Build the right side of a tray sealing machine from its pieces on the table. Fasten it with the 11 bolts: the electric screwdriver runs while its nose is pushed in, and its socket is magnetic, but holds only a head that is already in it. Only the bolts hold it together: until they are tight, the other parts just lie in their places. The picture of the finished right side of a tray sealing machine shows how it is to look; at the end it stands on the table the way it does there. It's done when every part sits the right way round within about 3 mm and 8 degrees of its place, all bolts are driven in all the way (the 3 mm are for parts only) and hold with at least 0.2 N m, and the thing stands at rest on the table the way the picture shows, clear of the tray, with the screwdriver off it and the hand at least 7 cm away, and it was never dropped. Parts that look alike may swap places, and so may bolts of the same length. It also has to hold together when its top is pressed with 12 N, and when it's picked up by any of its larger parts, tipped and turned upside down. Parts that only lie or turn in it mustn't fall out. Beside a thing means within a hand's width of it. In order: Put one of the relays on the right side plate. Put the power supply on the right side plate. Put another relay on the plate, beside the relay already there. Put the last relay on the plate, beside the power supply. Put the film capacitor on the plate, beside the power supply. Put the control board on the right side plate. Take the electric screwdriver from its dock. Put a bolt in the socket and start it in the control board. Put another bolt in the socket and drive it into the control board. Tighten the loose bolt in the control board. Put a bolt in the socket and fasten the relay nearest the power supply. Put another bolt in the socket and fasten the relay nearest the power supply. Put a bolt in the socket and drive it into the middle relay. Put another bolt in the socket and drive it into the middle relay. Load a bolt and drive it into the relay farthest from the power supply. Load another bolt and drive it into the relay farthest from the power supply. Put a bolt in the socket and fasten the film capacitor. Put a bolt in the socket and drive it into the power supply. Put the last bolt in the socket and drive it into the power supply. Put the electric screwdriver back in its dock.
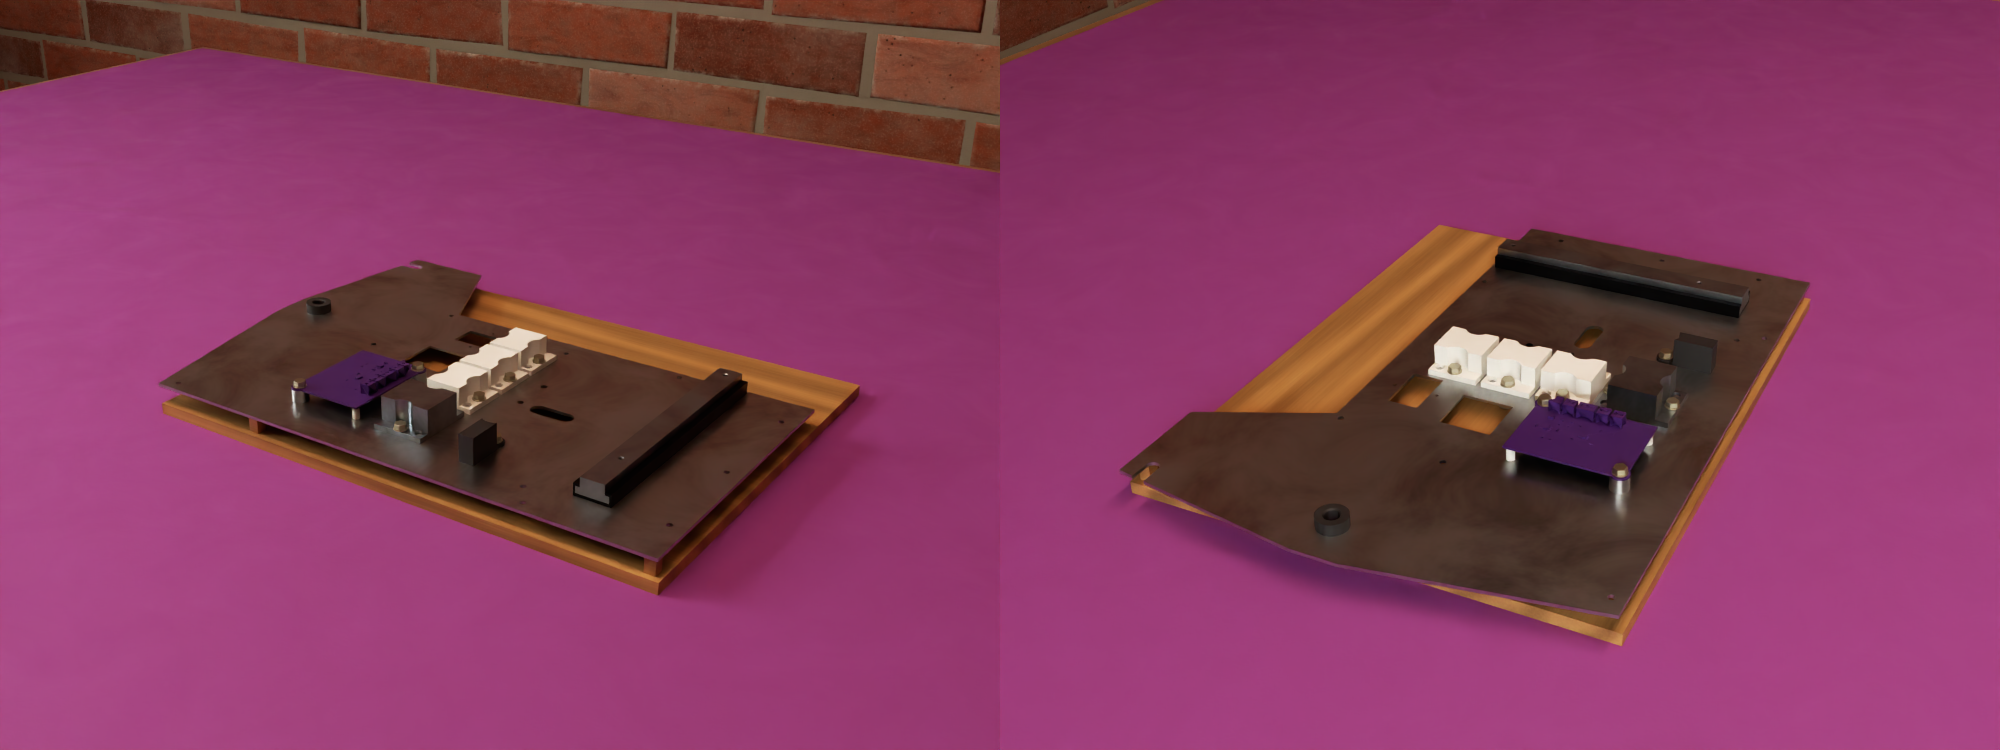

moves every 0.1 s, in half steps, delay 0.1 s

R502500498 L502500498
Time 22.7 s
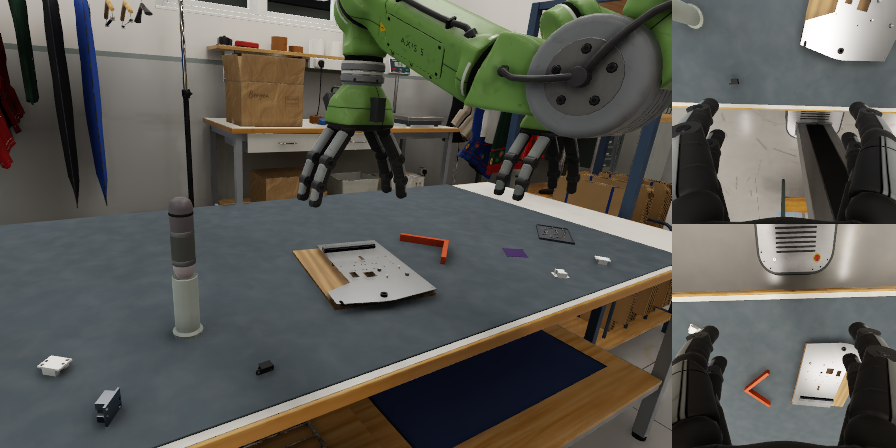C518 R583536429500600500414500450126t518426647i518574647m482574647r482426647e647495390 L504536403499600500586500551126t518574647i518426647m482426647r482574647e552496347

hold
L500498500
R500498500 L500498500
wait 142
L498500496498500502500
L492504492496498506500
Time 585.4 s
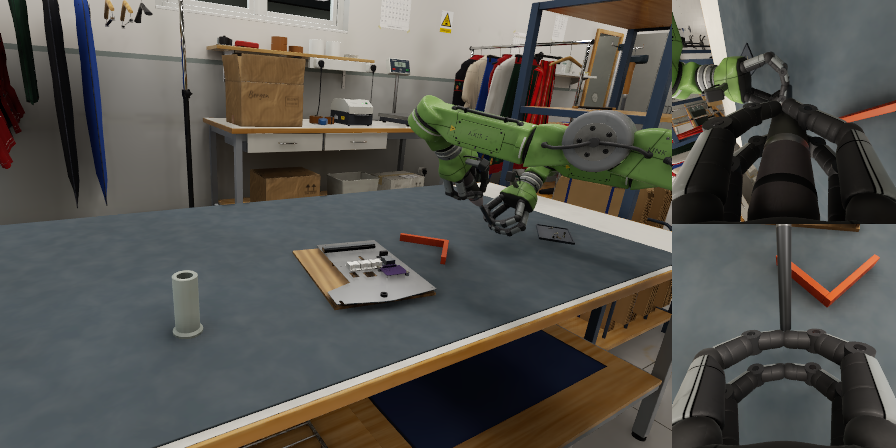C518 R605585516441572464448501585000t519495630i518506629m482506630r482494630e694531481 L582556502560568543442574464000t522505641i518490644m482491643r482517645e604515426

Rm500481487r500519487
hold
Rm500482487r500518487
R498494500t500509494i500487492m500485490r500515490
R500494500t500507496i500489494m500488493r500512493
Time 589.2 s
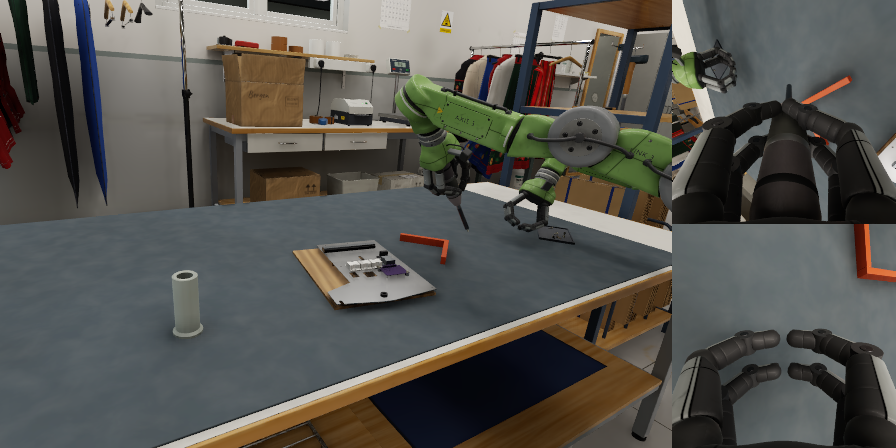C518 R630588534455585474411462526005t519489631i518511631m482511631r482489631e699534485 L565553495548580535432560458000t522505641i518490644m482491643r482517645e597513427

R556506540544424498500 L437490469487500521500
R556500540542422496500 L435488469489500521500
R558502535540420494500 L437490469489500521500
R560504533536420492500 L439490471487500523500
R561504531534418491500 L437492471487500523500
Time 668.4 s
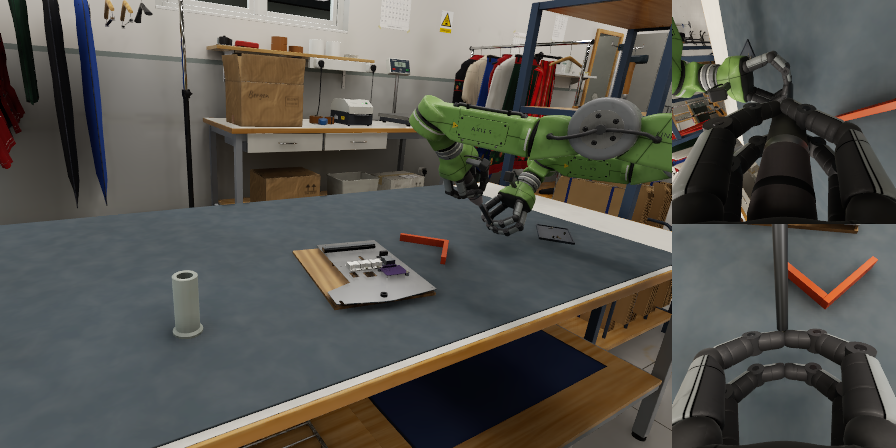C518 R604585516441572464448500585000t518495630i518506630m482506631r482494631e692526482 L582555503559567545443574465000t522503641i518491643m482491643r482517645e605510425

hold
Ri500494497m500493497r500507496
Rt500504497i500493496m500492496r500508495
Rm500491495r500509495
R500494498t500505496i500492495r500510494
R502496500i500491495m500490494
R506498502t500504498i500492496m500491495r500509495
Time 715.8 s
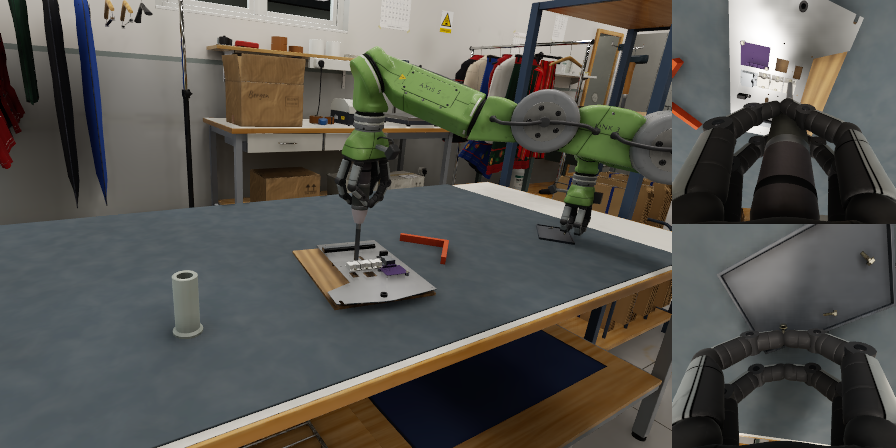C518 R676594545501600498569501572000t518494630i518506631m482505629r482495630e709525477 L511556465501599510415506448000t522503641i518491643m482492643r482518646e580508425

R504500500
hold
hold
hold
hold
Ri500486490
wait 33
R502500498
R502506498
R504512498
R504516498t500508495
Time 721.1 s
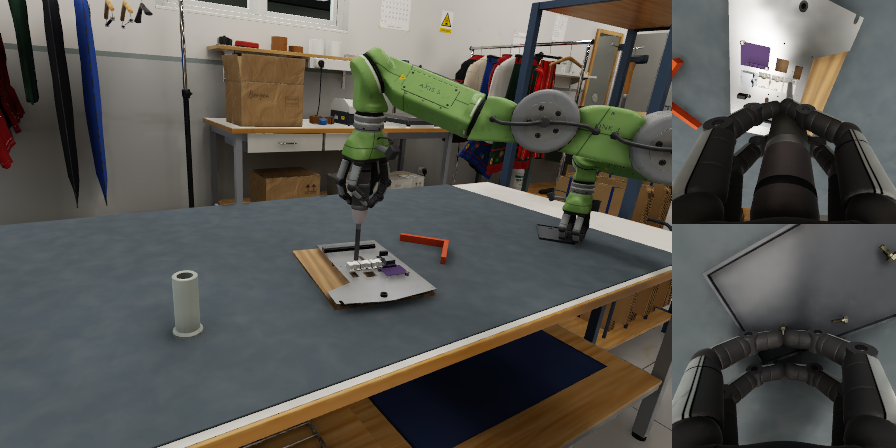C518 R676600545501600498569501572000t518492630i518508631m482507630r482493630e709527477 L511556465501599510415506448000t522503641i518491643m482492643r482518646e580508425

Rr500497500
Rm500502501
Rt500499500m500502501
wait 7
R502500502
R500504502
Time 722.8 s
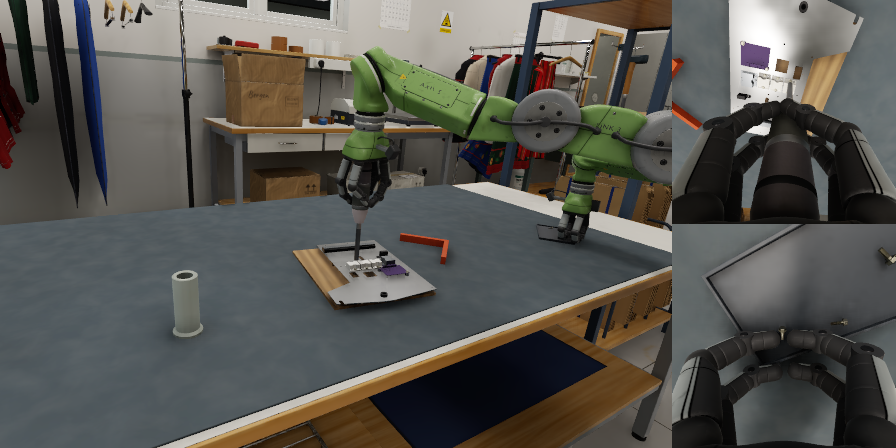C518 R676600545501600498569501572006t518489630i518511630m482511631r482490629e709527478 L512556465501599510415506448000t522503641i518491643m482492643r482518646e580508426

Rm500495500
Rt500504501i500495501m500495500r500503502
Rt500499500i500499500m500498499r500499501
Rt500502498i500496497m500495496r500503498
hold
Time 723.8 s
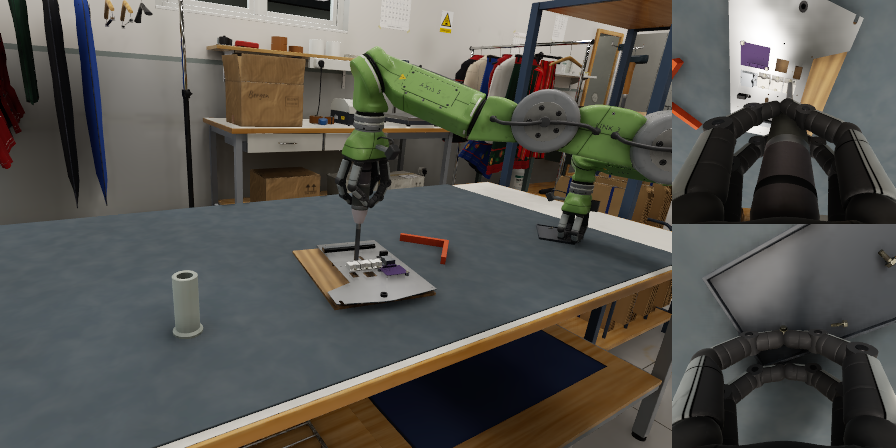C518 R676600545501600498569501572000t518493630i518507630m482506630r482494629e708527478 L512556465501599510415506448000t522503641i518491643m482492643r482518646e580508426

Rt500506497i500491495m500491495r500507497
Rt500506496i500490494m500490494r500508496
Ri500489494r500509496
R502500500t500507495i500488493m500489493r500510495
R504494500r500511494
R508488500t500508495i500487492m500488492
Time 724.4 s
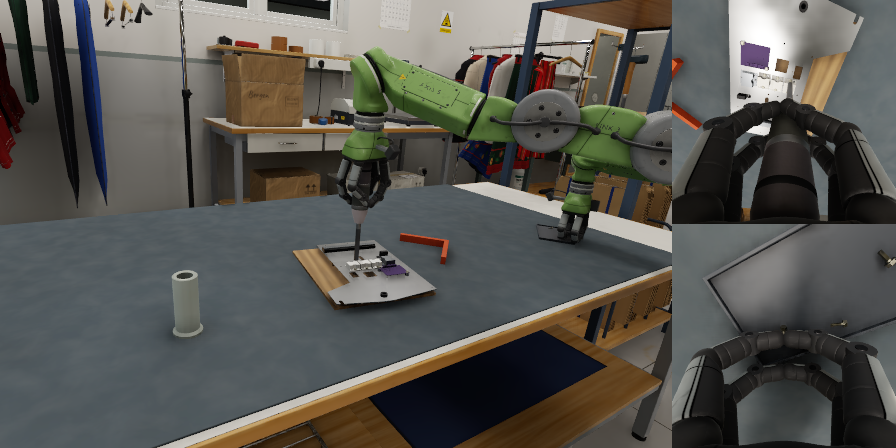C518 R676600545501600498569501572000t518494630i518507630m482505630r482494629e708527478 L511556465501599510415506448000t522503641i518491643m482492643r482518646e580508426

R510486502m500487492r500512493
R510490504i500486491
R508498504
R508506502
R506510502
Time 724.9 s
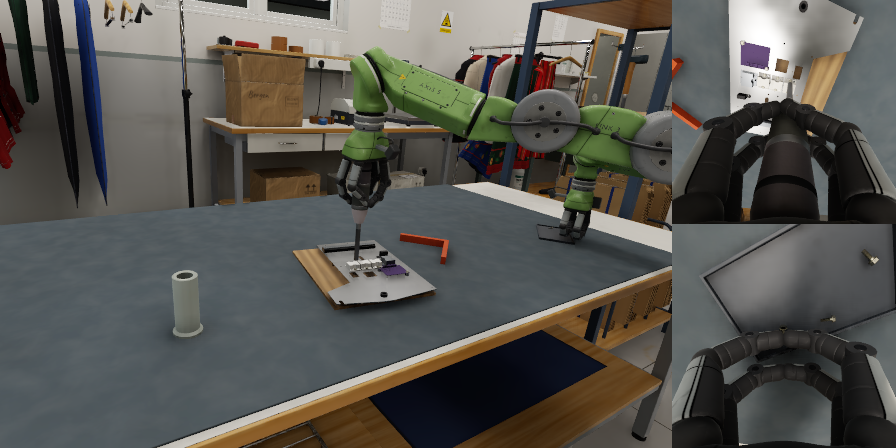C518 R677598546501600498569501572000t518494630i518506630m482505630r482494629e709526478 L511556465501599510415506448000t522503641i518491643m482492643r482518646e580508425

R504510500502500500500
R504508500
hold
R504504498
hold
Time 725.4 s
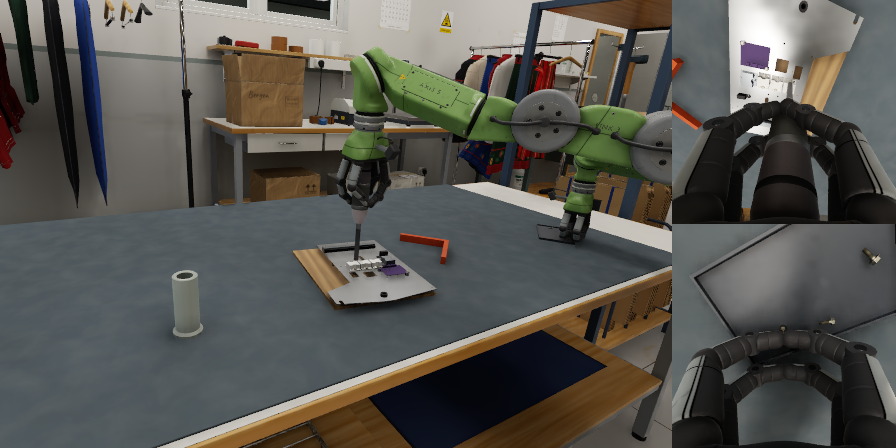C518 R678600547501600499569500572000t519494630i518507630m482505630r482494629e709527478 L511556465501599510415506448000t522503641i518491643m482492643r482518646e580508425

hold
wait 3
R502502498
R502498498
R504490498
R502482500
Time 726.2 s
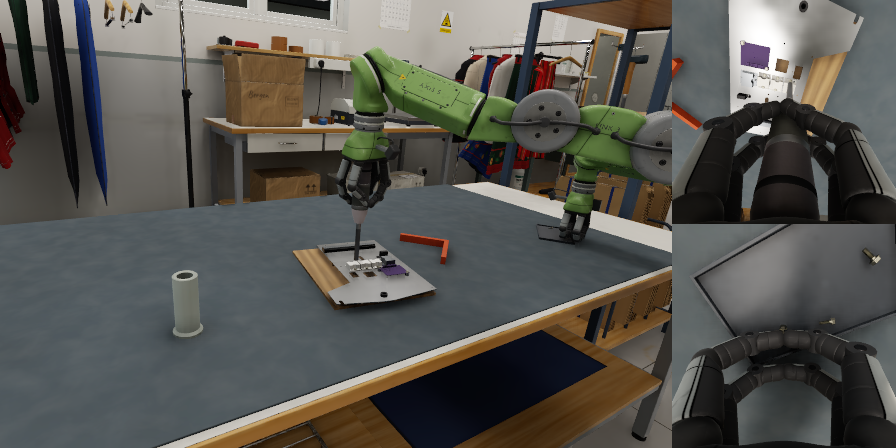C518 R678600547501600499569500572000t519494630i518506630m482505630r482494629e709527478 L511556465501599510415506448000t522503641i518491643m482492643r482518646e580508426

R502478500
R502476500
R502482498
R502488498
hold
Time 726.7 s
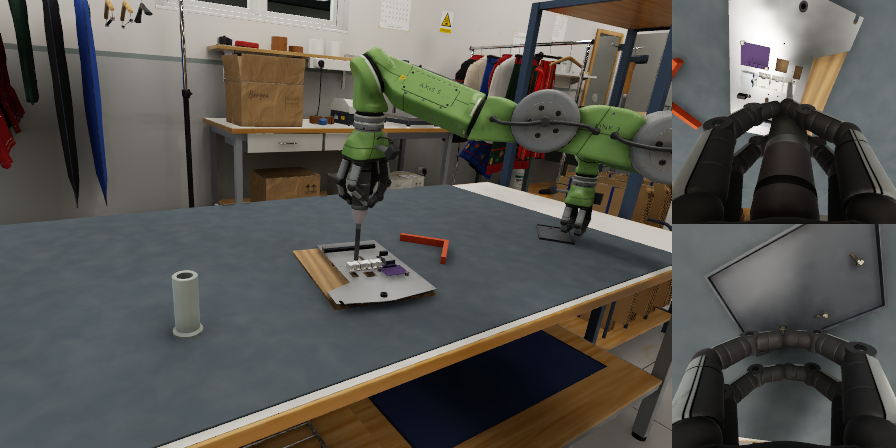C518 R678595547502600499569500572000t519494630i518506630m482505630r482494629e709525478 L511556465501599510415506448000t522503641i518491643m482492643r482518646e580508425

hold
hold
hold
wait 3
R498494496498498502500 L510496502502500498500
R490490494498492506500 L518494505502500496500
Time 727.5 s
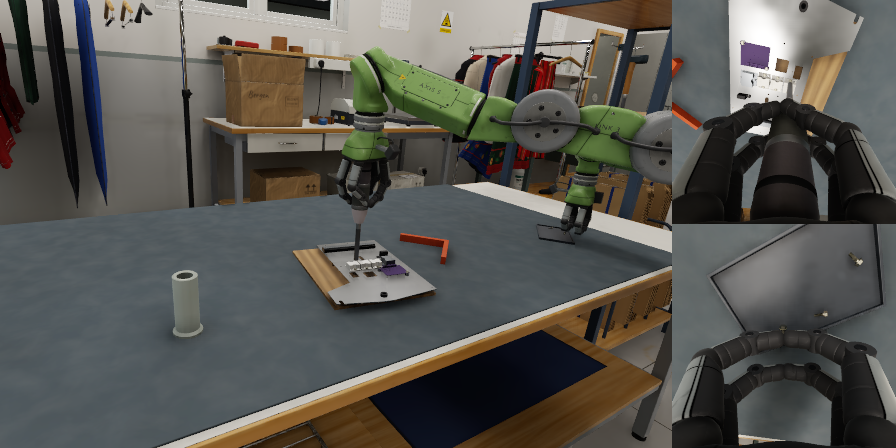C518 R678594547501600498569500572000t519494630i518506630m482505630r482494629e709524478 L512556465501599510415506448000t522503641i518491643m482492643r482518646e580508425

R476480491496482510500 L533490513506500494500
R461470484495474516500 L547488520508500490500
R447462480495466522500 L561488525509500484500
R433464477495458528500i500486490 L569488531511500481500
R423470475495454530500 L570490533513500479500
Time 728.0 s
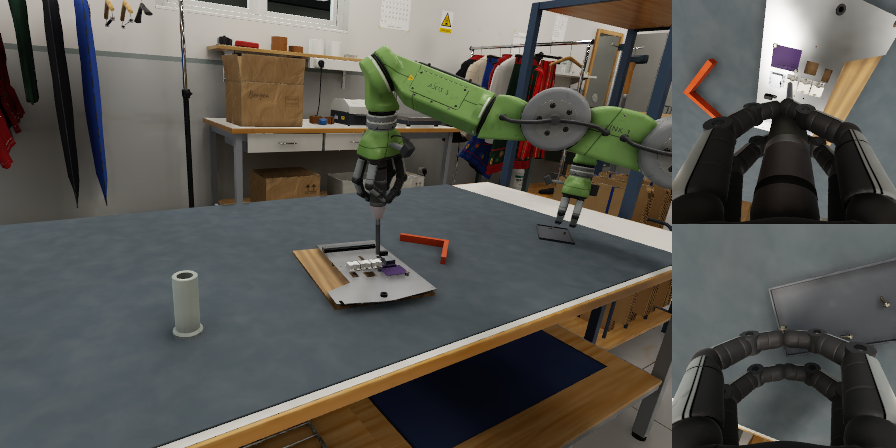C518 R666587543488599494550511586000t519494630i518506630m482505630r482494629e708522477 L523555471511598517416518448000t522503641i518491643m482492643r482518646e584507425

R419478472497452532500 L570494533513500479500
R418486468500450536500 L572496533513500479500
R418492466500448540500 L576498535511502479500e520512501
R418500464502448542500 L576498535511502479500
R418506464504448542500 L576498537513500477500
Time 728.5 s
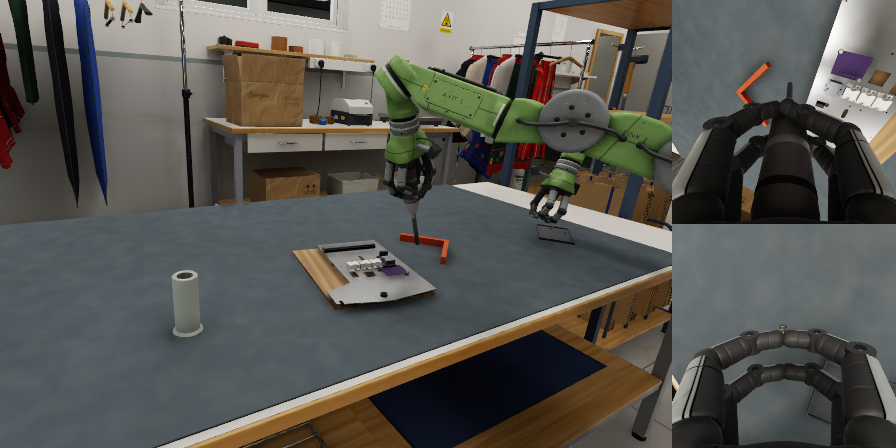C518 R643583534464591481500520598000t519494630i518506630m482505630r482494629e705523479 L542554481527592528421538452000t522503641i518491643m482492643r482518646e591508424

R420516463506452542500 L574496537513500477500
R422530461508456542500 L574500535511502479500e520514503
R430534465508462538500e480528511 L576500537511502479500
R443530469507470532500 L578502539513500477500e522524503
R457516474505480524500e484508505 L576500539513500479500
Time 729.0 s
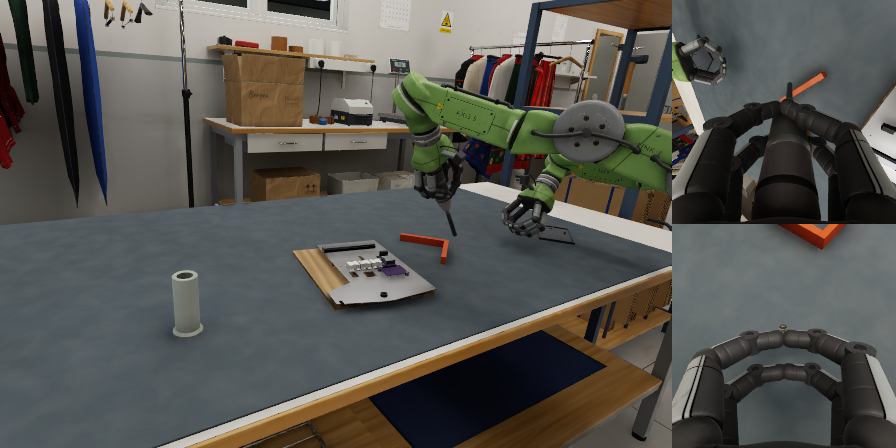C518 R621589524445576467455507589000t519494630i518506630m482505630r482494629e700531481 L562555492544582538430557457000t522503641i518491643m482492643r482518646e598511424

R469508477503490514500 L576506535511502479500
R471490483502496508500 L570500535511500481500
R477492481 L561506529509500482500
R479488485 L545502522507500486500
R481490487 L529500513506500492500
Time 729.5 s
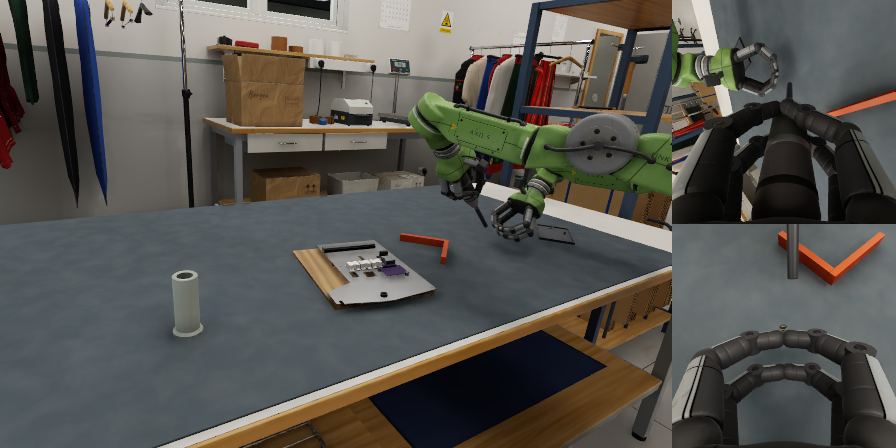C518 R612589519441572464448500585000t519494630i518506630m482505630r482494629e697532481 L580556501557569545441572464000t522503641i518491643m482492643r482518646e605516424

R488492491 L516498505
R494494492
hold
hold
hold
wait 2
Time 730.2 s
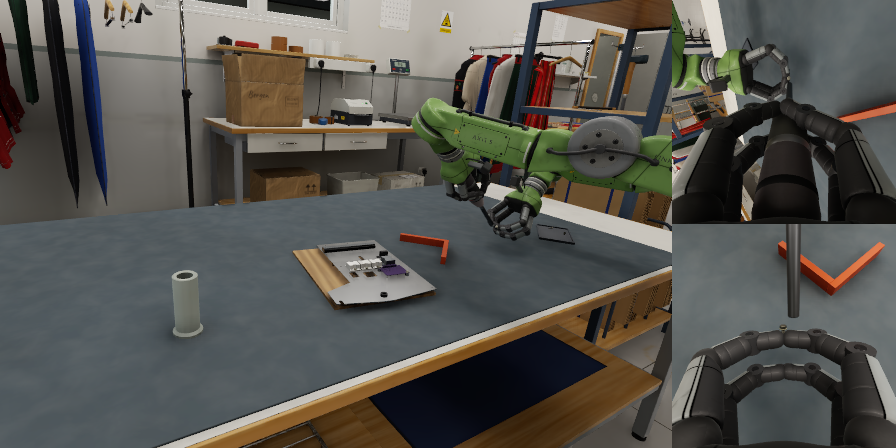C518 R609588517441572464448500586000t519494630i518506630m482505630r482494629e696532480 L583557503558567546443574465000t522503641i518491643m482492643r482518646e606517424

R502498498t500510494i500484488m500485490r500514491
Rt500511492i500482486m500483488r500516489
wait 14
R500498500
R496498502
R494498504
R492496506
R492496504
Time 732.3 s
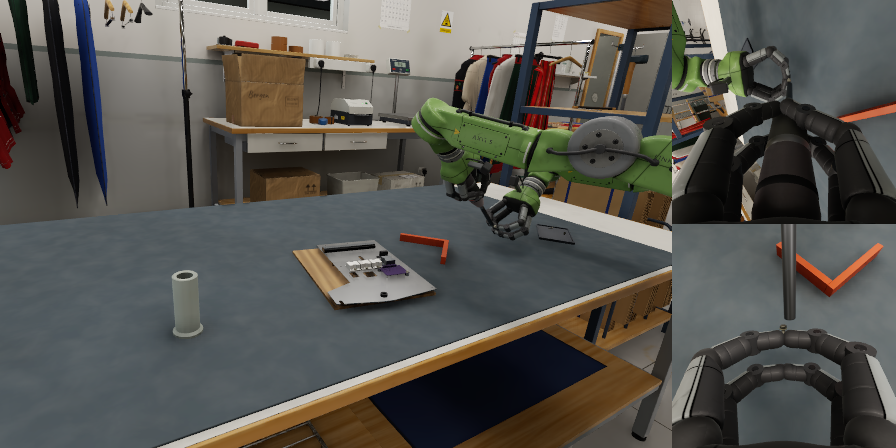C518 R608588518441572464448500585000t519494630i518506630m482505630r482494629e695531481 L583557503558567546443574465000t522503641i518491643m482492643r482518646e606517424

R494492500
R498492498
R498494496t500511493
hold
hold
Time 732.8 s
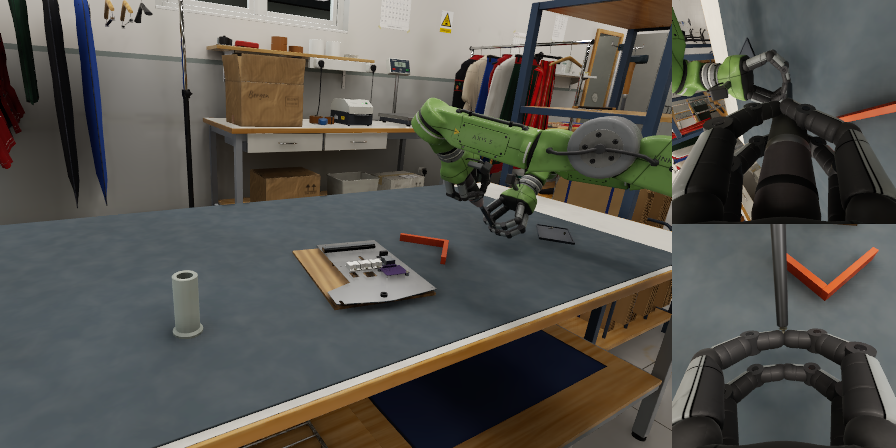C518 R606587518441572464448501586000t519494630i518506630m482505630r482494629e693531482 L583557503558567546443574465000t522503641i518491643m482492643r482518646e606517424

hold
L504498500
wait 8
R500496498
R498494496i500481485
R498492496
R496490496
R496490496
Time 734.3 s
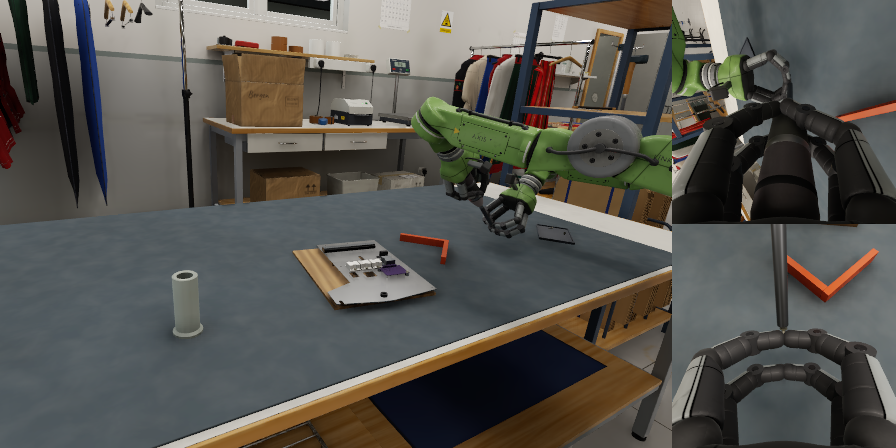C518 R606587518441572464448501586000t519494630i518507630m482505630r482494629e693530482 L582556503558567546443574465000t522503641i518491643m482492643r482518646e606517424

R496490496
R498490496
R496490496
R496490496
R496490494
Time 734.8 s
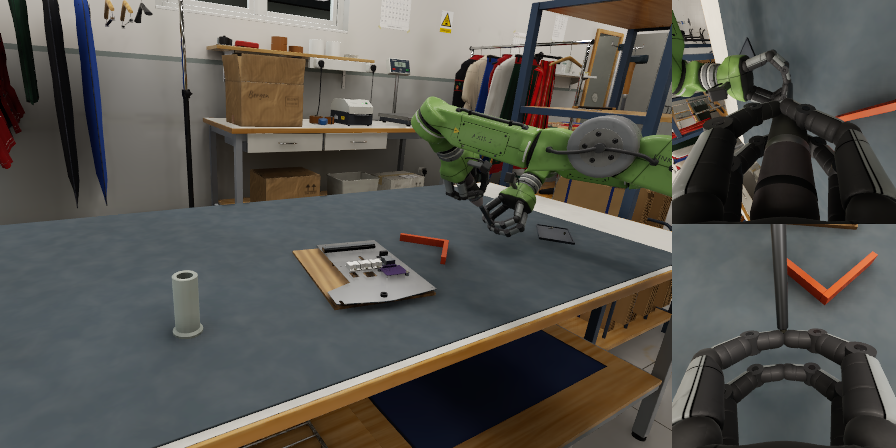C518 R605586517441572464448501586000t519494630i518507631m482505630r482494629e693530482 L582556503558567546443574465000t522503641i518491643m482492643r482518646e606517424

hold
R496490496
hold
hold
hold
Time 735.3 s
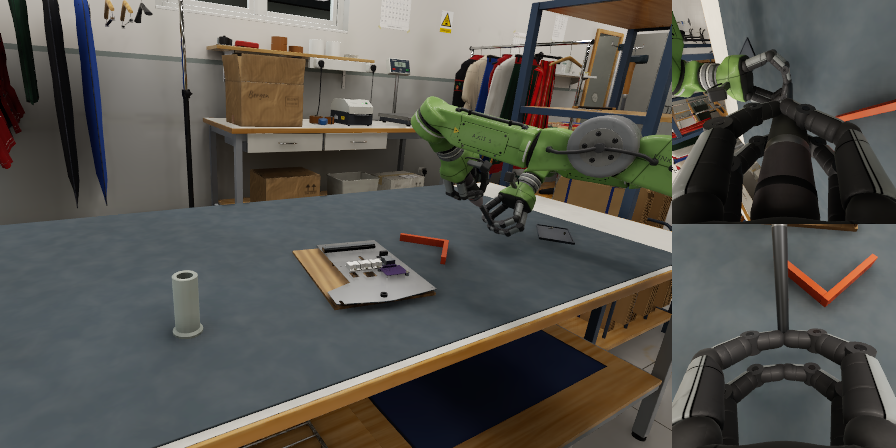C518 R605585517441572464448501586000t518494630i518506631m482505630r482494629e693530482 L582556503558567546443574465000t522503641i518491643m482492643r482518646e606517424

hold
Rt500510493i500482486m500484489r500516490
Rt500508495i500484488m500486491r500514492
Rt500507495i500486489m500488492r500512493
Rt500505497i500488492m500490494r500509495
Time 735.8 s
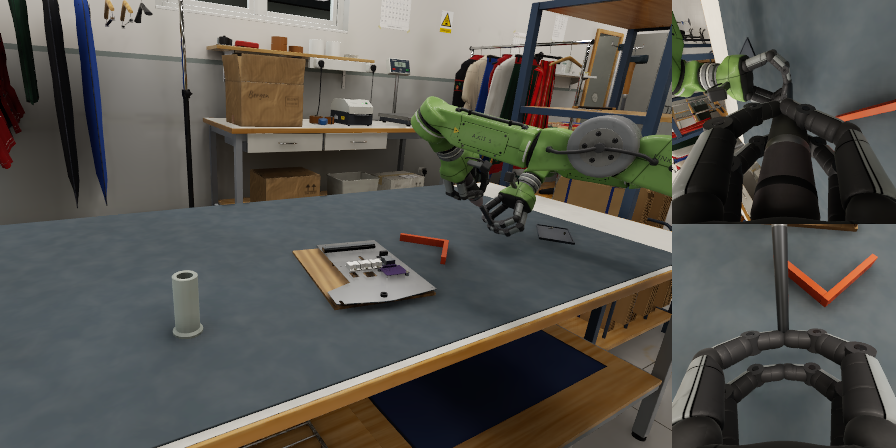C518 R605585517441572464448501586000t518494630i518506630m482505630r482494629e693530482 L582556503558567546443574465000t522503641i518491643m482492643r482518646e606517424

R500494498t500504498i500490493m500492495r500507496
R502496500t500502499i500493495m500495497r500505498
R504500502t500501499i500494495m500496497r500504498
R506502502
R508504504t500502499i500493495m500494497r500505498
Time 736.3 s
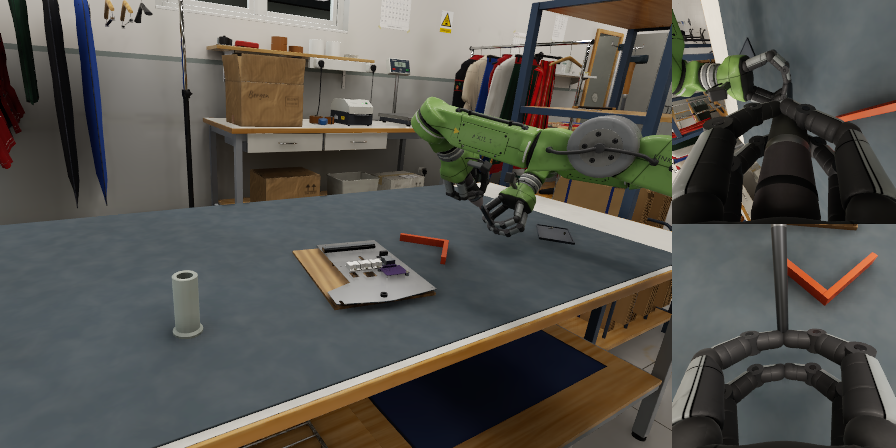C518 R605586517441572464448500586000t518494630i518506630m482506630r482494629e693530482 L582556503558567546443574465000t522503641i518491643m482492643r482518646e606517424

R512508503i500494496m500495497r500504498
R516512501i500495496
R516512501r500503498
R514508499
R508504498t500502499i500497499
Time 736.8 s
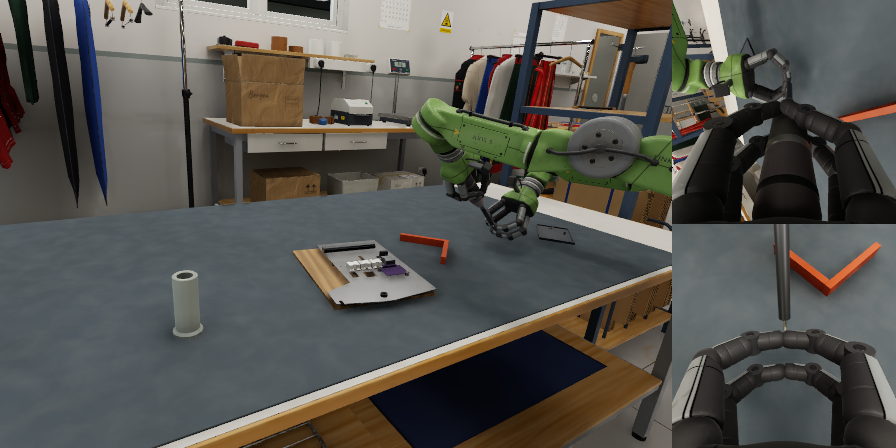C518 R608589518441572464448500586000t518494630i518505629m482506630r482494629e694531482 L583557503558567546443574465000t522503641i518491643m482492643r482518646e606517424

Rm500495498r500504499
R502498498
hold
hold
hold
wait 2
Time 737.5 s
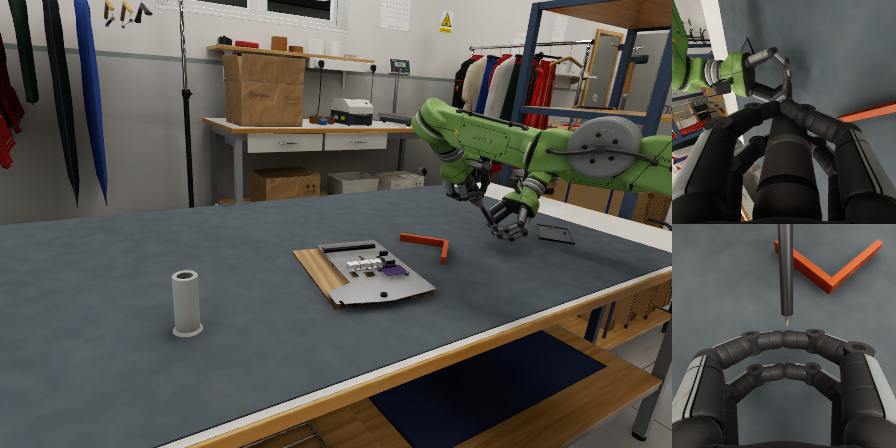C518 R608589518441572464448500586000t518495630i518505630m482506631r482494630e695532482 L583557503558567546443574465000t522503641i518491643m482492643r482518646e606517424

hold
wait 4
R506498500i500498499m500496497r500503498
R510496502t500499500i500501500m500499498r500501499
R516492509504496502500t500496500i500504500m500503499r500497500 L500494498
R529490521514486503500t500495501i500506501m500505500r500496501 L492492494498500504500
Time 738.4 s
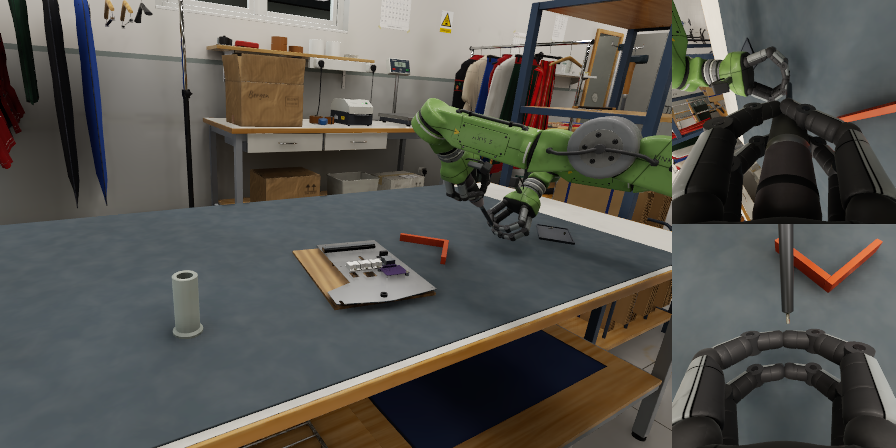C518 R610589519441572464448500585000t518494630i518505630m482506631r482493630e695532482 L583557503558567546443574465000t522503641i518491643m482492643r482518646e606517424

R539492532526474505500r500496501 L479490489494500508500e486502507
R550496544538458506500e505500520 L461486484493500512500e480506511
R554496552546444508500t500499500 L447482482491500518500
R553494558552434510500 L439478479487500523500
R553500558554430510500 L435480477485500525500
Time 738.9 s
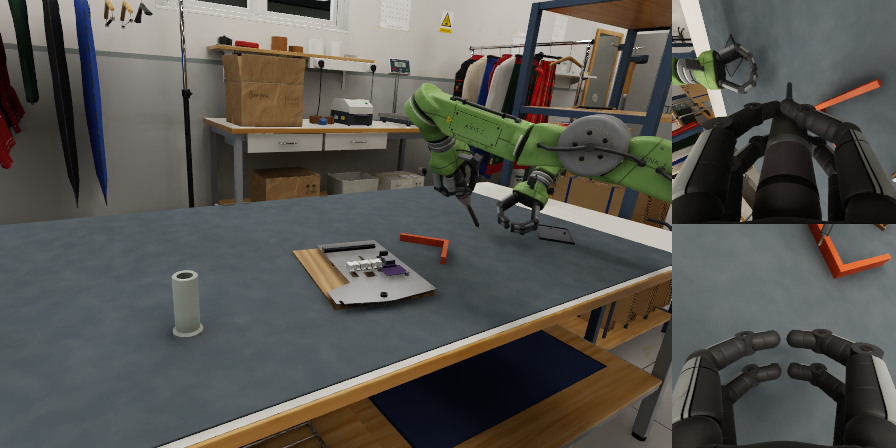C518 R621587530448579468422472556005t518489631i518511631m482511631r482489631e697532485 L572554499551576542435565461000t522503641i518491643m482492643r482518646e602517425

R555498556552428508500 L431478477485500527500
R554496554550424506500 L431480479485500527500
R552498550548424504500 L433484479485500527500
R552500546546422502500 L433488479485500527500
R552502544544420500500 L435490481485498527500
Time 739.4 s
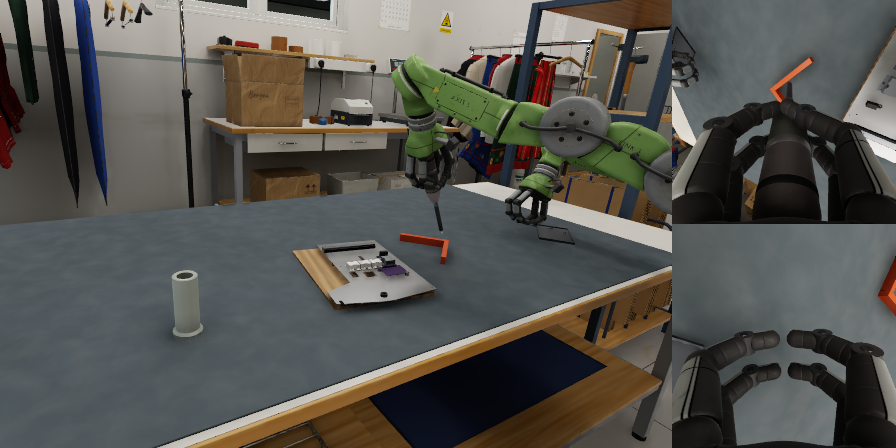C518 R636588546462589477413457476006t518489631i518511631m482511631r482489631e698532492 L553550493531590529423542453000t522503641i518491643m482492643r482518646e595510429

R552502544540418500500 L435490481485498527500
R552504540538418498500 L435490481485500525500
R556504538536418496500 L435494481485500525500
R560506535532416495500 L439502483485500525500
R560504535528414493500 L449510486489500521500
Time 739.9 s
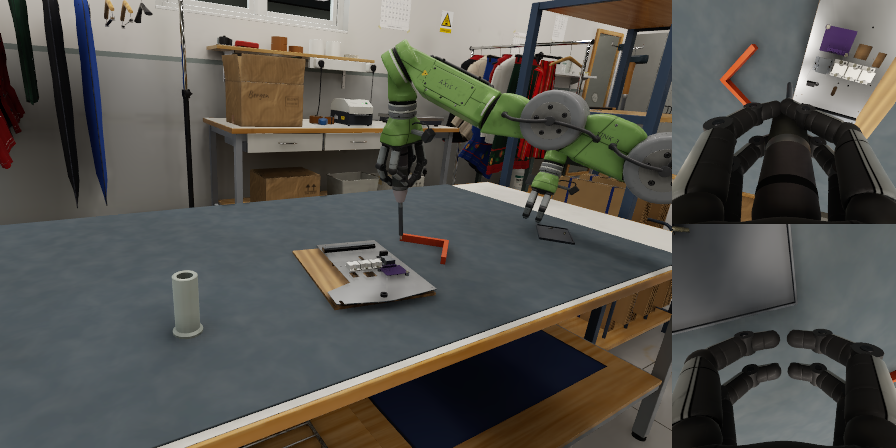C518 R650589558477596487460478411006t518489631i518511631m482511631r482489631e699535496 L533550488510598516416517448000t522503641i518491643m482492643r482518646e588508433

R560506535526412491500 L466516490493500516500
R558506535524416491500 L482518493495500512500
R555506532520424489500 L496516496
R549504528516438489500 L502510498
R533504519510458494500
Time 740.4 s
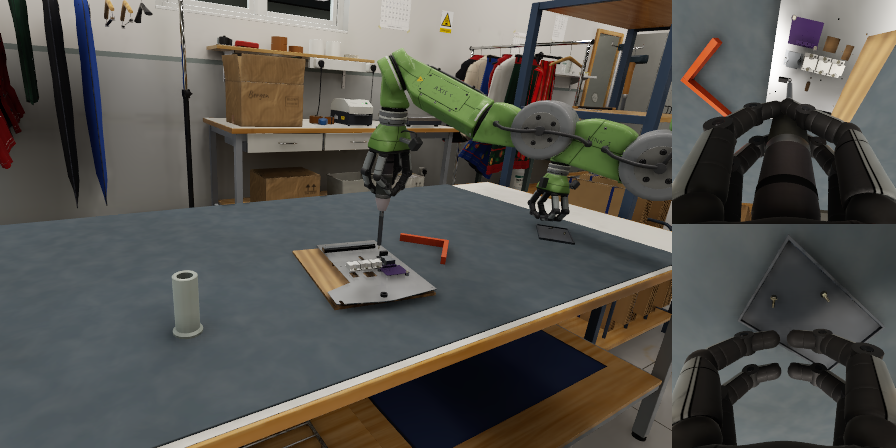C518 R666592568492600496533499406006t518489631i518511631m482511631r482489631e701538499 L526555486501600510415506448000t522503641i518491643m482492643r482518646e586512435

R518502509504476496500
R508500502502490498500
R504498498
R502498498
hold
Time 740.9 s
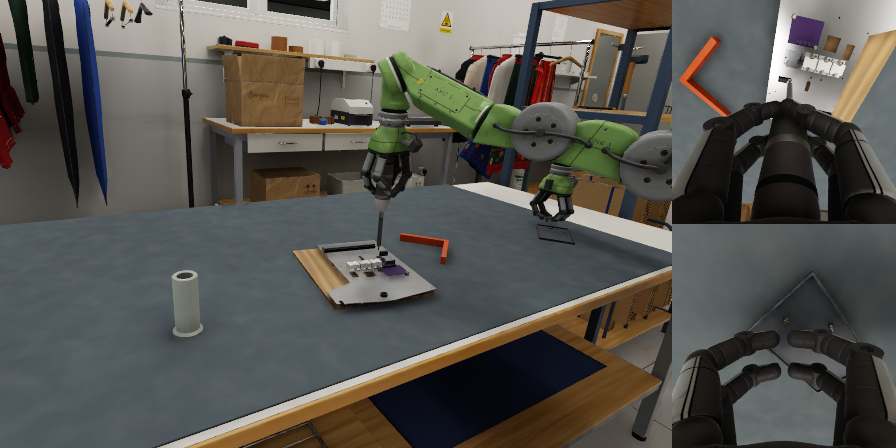C518 R669592570495600498548501412006t518489631i518511631m482511631r482489631e701539500 L526555486501600510415506448000t522503641i518491643m482492643r482518646e586513435

hold
hold
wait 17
L504498498
L504502498
L504504498
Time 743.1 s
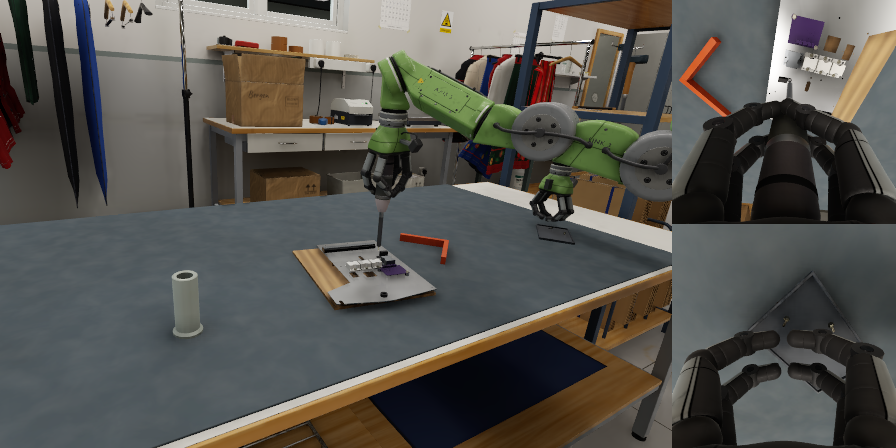C518 R669592570495600498548501412006t518489631i518511631m482511631r482489631e701539500 L526555486501600510415506448000t522503641i518491643m482492643r482518646e587513435

L502508498
L502508498
L502506498
L502502498
hold
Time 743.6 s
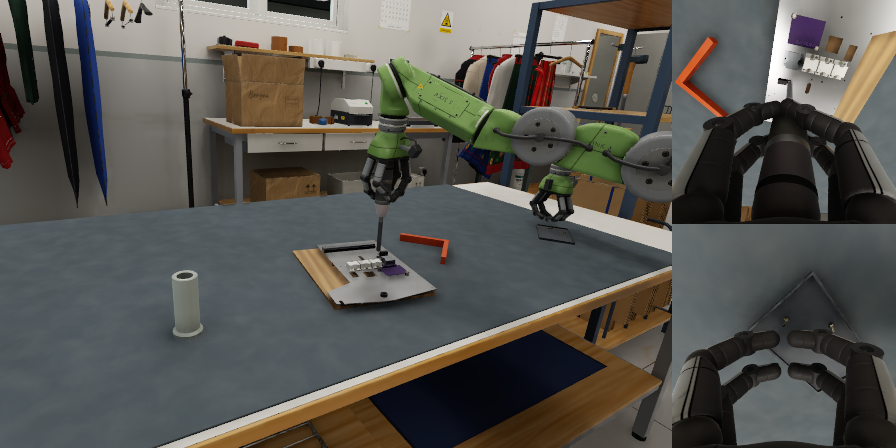C518 R669592570495600498548501412006t518489631i518511631m482511631r482489631e701539500 L526558486501600510415506448000t522503641i518491643m482492643r482518646e587515435

hold
hold
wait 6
L502498498
L500500498
L500500498
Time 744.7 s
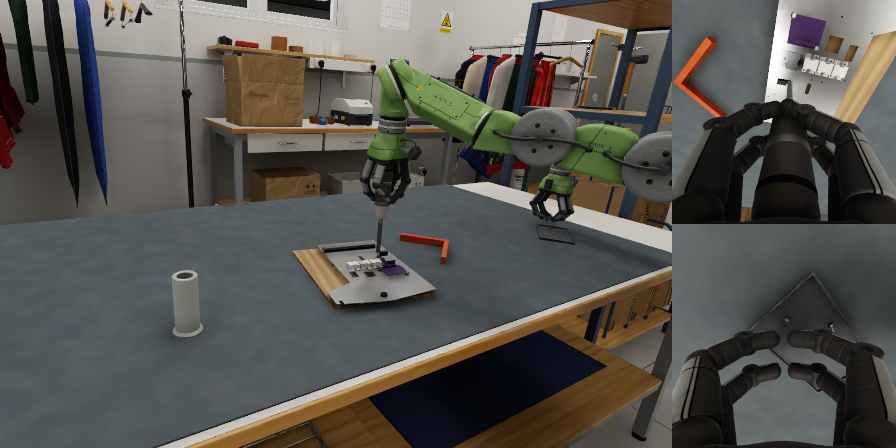C518 R669592570495600498548501412006t518489631i518511631m482511631r482489631e701539500 L526559486501600510415506448000t522503641i518491643m482492643r482518646e587515435

hold
L504498500
hold
hold
hold
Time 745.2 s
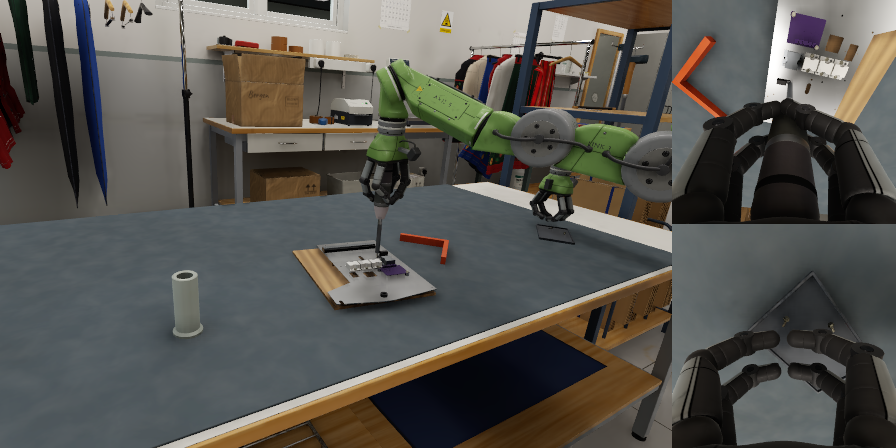C518 R669592570495600498548501412006t518489631i518511631m482511631r482489631e701539500 L526559486500600510415506448000t522503641i518491643m482492643r482518646e586516435

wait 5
L502496498
hold
L502494496
L504494498
L506496500
hold
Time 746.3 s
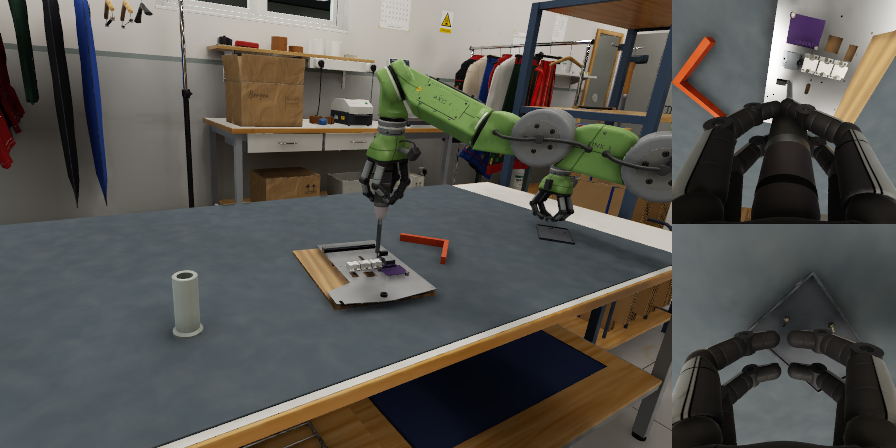C518 R669592570495600498548501412006t518489631i518511631m482511631r482489631e701539500 L526559486501600510415506448000t522503641i518491643m482492643r482518646e586516435

L504498500
L504500500
L504502500
hold
hold
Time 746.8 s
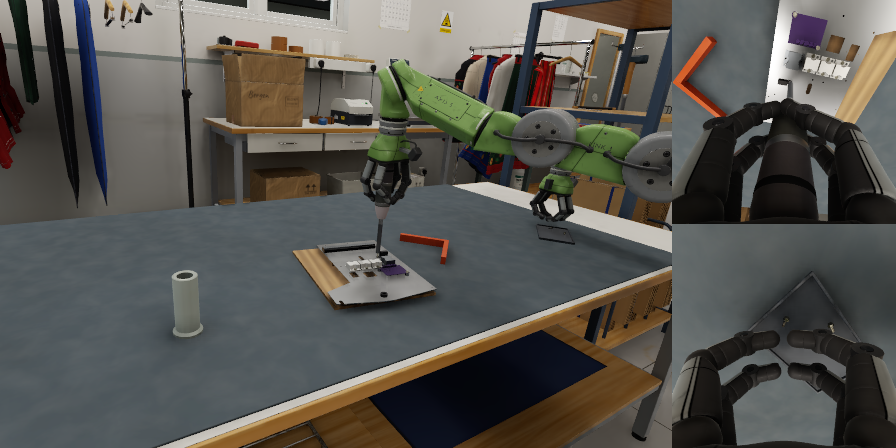C518 R669592570495600498548501412006t518489631i518511631m482511631r482489631e701539500 L526559486500600510415505448000t522503641i518491643m482492643r482518646e587516435

hold
hold
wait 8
L502498498
L500496496
L500494498
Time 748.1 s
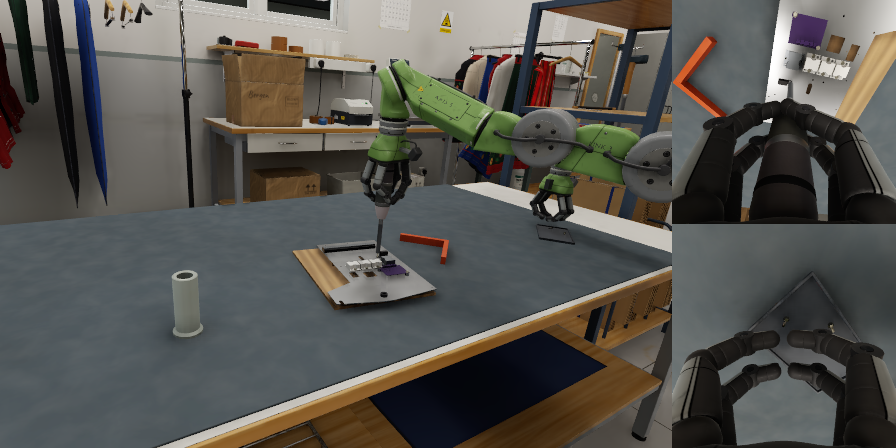C518 R669592570495600498548501412006t518489631i518511631m482511631r482489631e701539500 L526559486500600510415505448000t522503641i518491643m482492643r482518646e587516435

L504494500
L504496500
hold
hold
L504498498
hold
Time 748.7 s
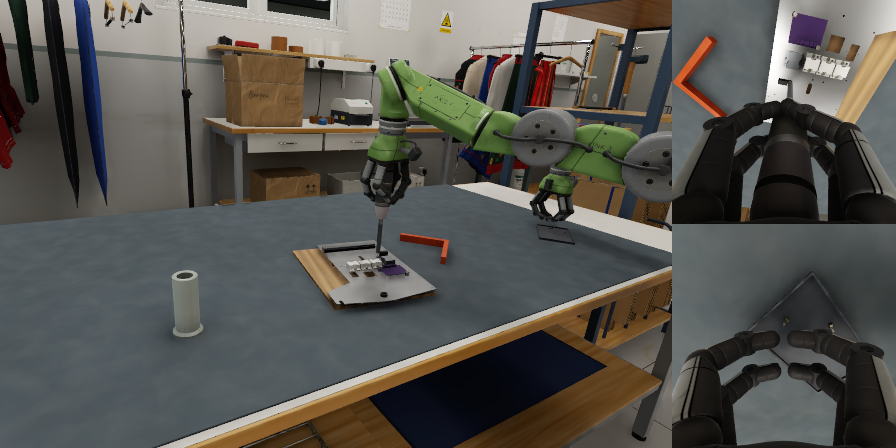C518 R669592570495600498548501412006t518489631i518511631m482511631r482489631e701539500 L526559486500600510415506448000t522503641i518491643m482492643r482518646e587516435

L504498498
hold
L504498500
hold
hold
L502498498
L502500498
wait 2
